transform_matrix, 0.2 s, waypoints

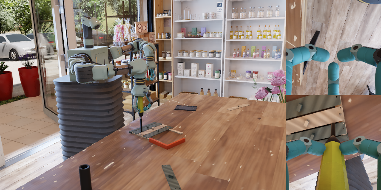R 471 -339 137, -2 2 -100, -97 -26 1, 25, tips 0 -21 132, 18 8 132, -16 13 132. L 369 295 173, 0 0 -100, -88 -47 0, 15, tips 0 15 132, 13 -8 133, -14 -8 133. Base. Camera 879 -1699 592, -27 93 -25, 96 27 -3
right matrix: 0.256 -0.967 -0.020 0.471 -0.966 -0.256 0.021 -0.339 -0.026 0.014 -1.000 0.137; gripper: 0.025; thumb: 0.000 -0.021 0.132; index: 0.018 0.008 0.132; middle: -0.016 0.013 0.132
left matrix: 0.468 -0.884 0.004 0.369 -0.884 -0.468 -0.004 0.295 0.005 -0.001 -1.000 0.173; gripper: 0.015; thumb: 0.000 0.015 0.132; index: 0.013 -0.008 0.133; middle: -0.014 -0.008 0.133
base: 0.000 0.000 0.000

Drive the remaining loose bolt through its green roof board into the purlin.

right matrix: 0.253 -0.967 -0.031 0.471 -0.967 -0.254 0.013 -0.339 -0.020 0.027 -0.999 0.133; gripper: 0.010; thumb: 0.000 -0.011 0.126; index: 0.006 0.000 0.123; middle: -0.004 0.004 0.123
left matrix: 0.468 -0.884 0.004 0.369 -0.884 -0.468 -0.005 0.295 0.006 -0.001 -1.000 0.173
